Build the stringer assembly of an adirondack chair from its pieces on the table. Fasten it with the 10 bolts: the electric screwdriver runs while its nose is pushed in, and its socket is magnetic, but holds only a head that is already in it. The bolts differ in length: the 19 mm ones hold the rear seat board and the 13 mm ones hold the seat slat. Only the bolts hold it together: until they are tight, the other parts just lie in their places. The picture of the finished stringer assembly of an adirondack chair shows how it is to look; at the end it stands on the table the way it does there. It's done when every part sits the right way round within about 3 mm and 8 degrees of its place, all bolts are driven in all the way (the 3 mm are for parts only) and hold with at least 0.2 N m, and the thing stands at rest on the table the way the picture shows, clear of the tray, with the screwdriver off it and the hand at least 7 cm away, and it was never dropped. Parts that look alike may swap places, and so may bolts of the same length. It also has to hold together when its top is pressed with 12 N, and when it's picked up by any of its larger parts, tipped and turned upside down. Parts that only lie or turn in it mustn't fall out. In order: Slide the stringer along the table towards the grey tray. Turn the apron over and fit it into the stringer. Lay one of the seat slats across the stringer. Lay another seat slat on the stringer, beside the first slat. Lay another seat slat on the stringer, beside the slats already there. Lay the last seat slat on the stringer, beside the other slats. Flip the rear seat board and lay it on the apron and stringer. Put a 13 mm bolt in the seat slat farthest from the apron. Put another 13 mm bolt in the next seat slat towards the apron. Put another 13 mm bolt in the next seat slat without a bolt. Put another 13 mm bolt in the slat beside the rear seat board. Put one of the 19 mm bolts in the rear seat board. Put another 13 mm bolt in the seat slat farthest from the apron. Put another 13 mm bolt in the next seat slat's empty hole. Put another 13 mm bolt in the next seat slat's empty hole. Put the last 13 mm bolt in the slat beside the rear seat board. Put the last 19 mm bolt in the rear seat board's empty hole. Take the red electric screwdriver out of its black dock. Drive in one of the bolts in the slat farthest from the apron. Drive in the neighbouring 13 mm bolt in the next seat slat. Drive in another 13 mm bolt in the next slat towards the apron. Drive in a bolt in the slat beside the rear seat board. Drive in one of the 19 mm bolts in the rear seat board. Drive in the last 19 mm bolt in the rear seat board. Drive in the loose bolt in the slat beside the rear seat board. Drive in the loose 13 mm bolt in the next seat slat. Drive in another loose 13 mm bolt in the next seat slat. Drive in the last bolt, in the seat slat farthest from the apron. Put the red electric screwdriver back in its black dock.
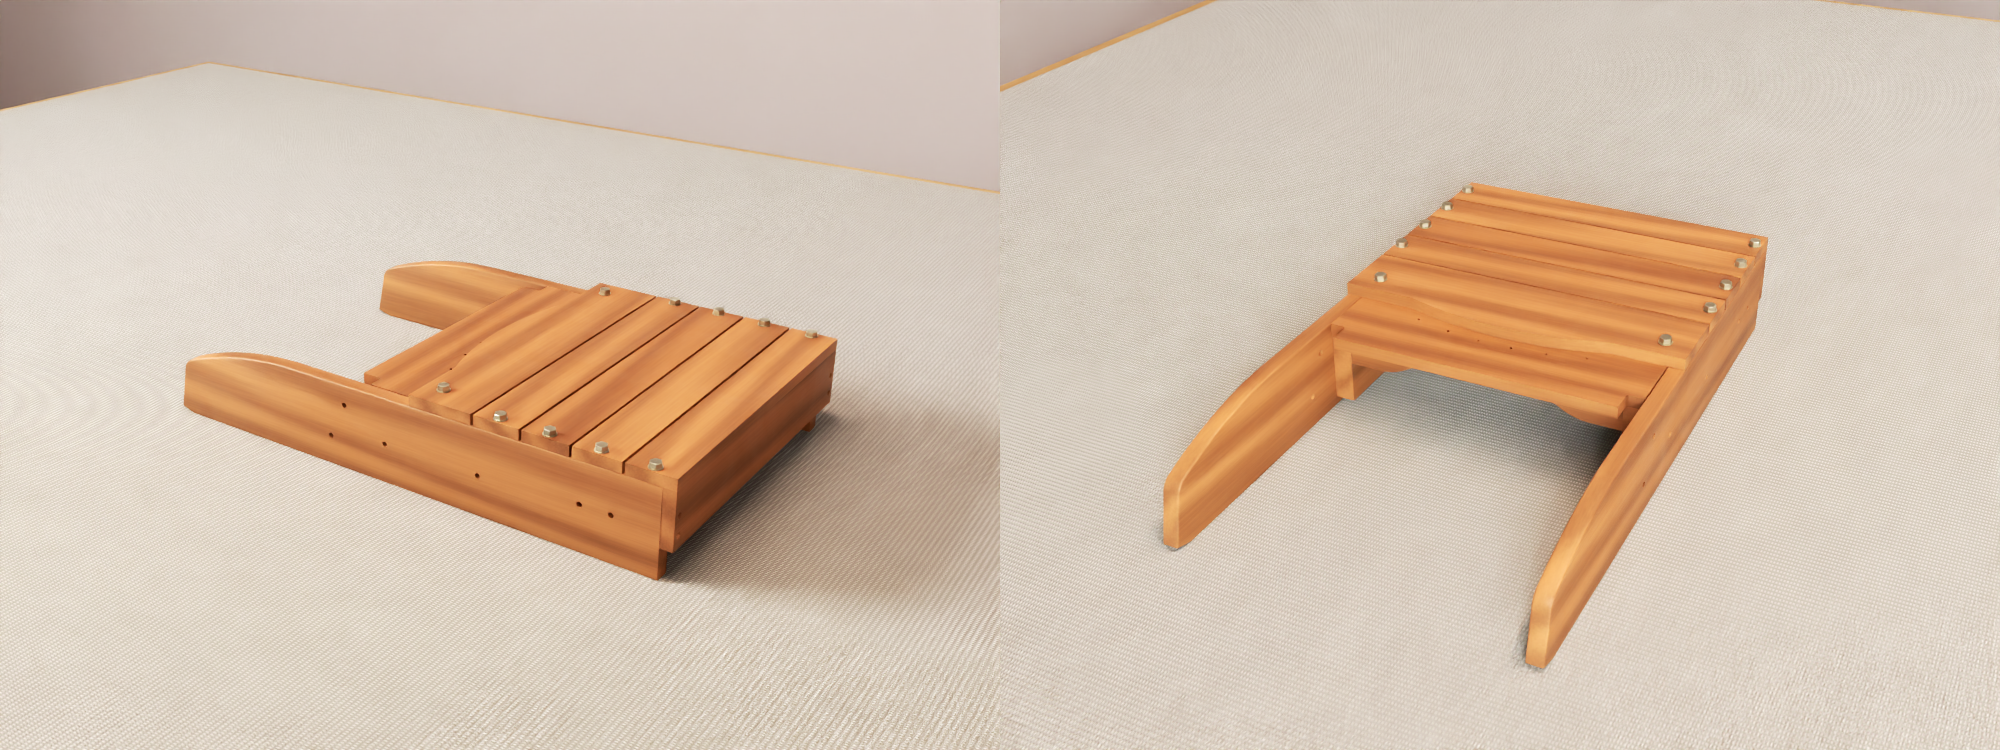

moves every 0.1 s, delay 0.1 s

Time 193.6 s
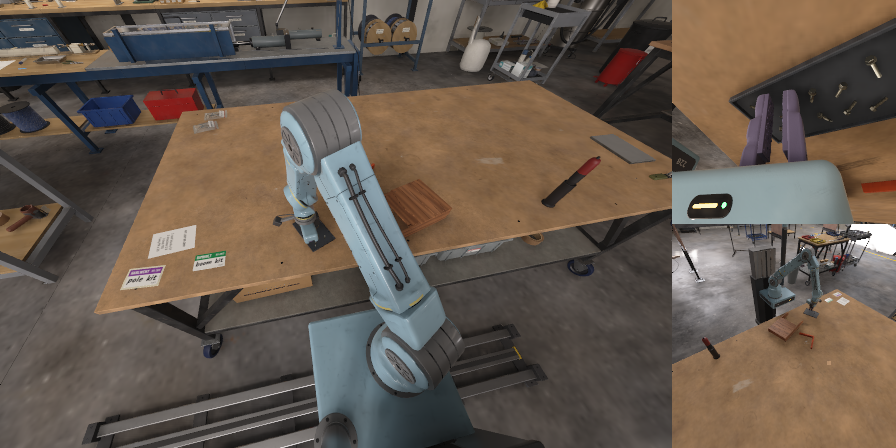C553 R475664362502600493469507595011e493544327

R504501498
R503497500501500499500
R502492504503500498500
R502489506505500497500
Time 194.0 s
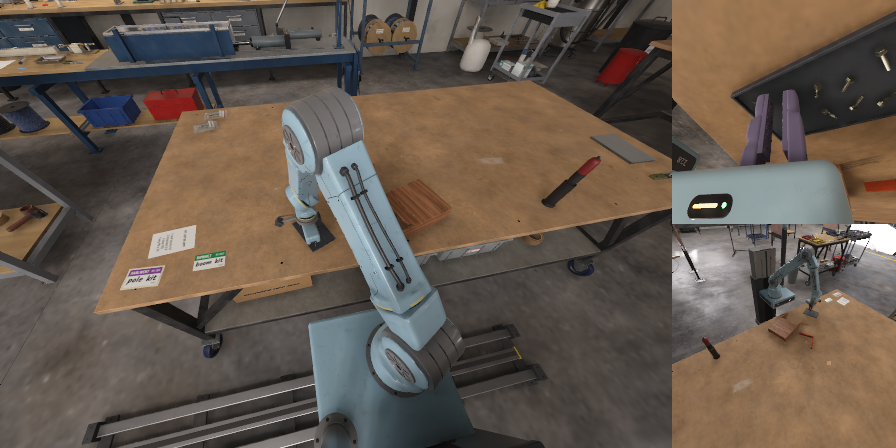C553 R476664361502600494469507595011e494543326

R502489506506500497500
R502492505505500498500
R501496503503500499500
R500499501
